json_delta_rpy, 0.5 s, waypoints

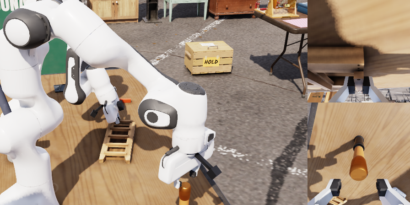R 481 -623 245, 0 0 -100, -86 -50 -1, 56. L 439 152 38, 35 -12 -93, 31 95 -1, 11. Camera 111 -1511 940, 26 86 -43, 96 -28 2

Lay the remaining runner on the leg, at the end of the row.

{"right": {"position": {"x": -0.2, "y": -0.2, "z": 0.0}, "rotation": {"roll": 0.2, "pitch": 0.1, "yaw": 0.2}}, "left": {"position": {"x": -0.7, "y": 0.1, "z": -2.9}, "rotation": {"roll": -0.1, "pitch": -0.6, "yaw": 0.0}, "grip": 0.32}}
